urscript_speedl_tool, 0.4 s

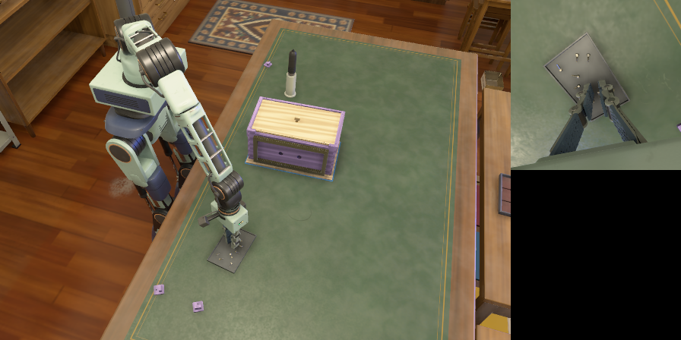R -79 1213 716, 0 100 -1, -69 0 72, 13. Base. Camera 2000, 0 77 64, 100 1 0

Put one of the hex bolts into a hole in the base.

speedl(in_tool([0.000, 0.000, 0.009, 0.00, 0.00, 0.00]), a=5)
rq_move(230)
set_base([0.000, 0.000, 0.000])
